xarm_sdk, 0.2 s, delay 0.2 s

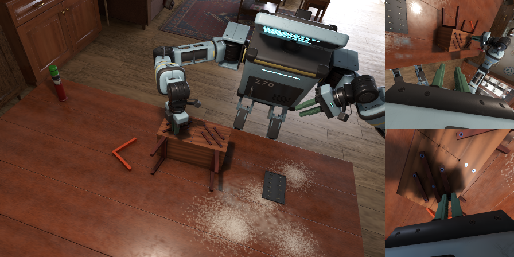R 524 -366 179, 0 0 -100, 67 74 -1, 9. L 431 85 378, 0 -70 -71, 0 -71 70, 24. Base. Camera 1270 -135 1019, -67 -14 -73, -30 95 9
right.set_servo_cartesian([523.5, -365.7, 179.4, -179.7, 0.0, 137.6])
right.set_gripper_position(72)
left.set_servo_cartesian([431.4, 84.7, 377.6, 135.3, -0.1, 0.2])
left.set_gripper_position(183)
base.move(0.0, 0.0, 0.0)

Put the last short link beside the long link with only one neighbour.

right.set_servo_cartesian([523.3, -367.1, 171.4, -179.7, 0.0, 137.7])
right.set_gripper_position(2)
left.set_servo_cartesian([431.3, 84.7, 377.7, 135.3, -0.1, 0.1])
